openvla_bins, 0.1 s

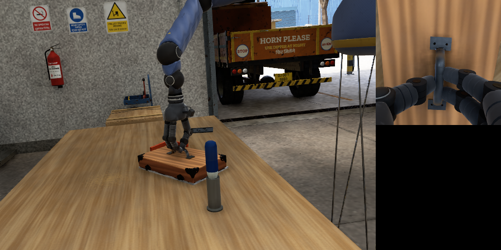R -32 85 1290, 7 97 23, -70 21 -68, 4, tips 0 -13 175, 15 13 177, -15 13 177. Base. Camera 1222, -8 -97 -23

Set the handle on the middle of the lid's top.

128 128 128 128 128 128 4 128 126 129 128 130 129 128 130 129 128 128 128
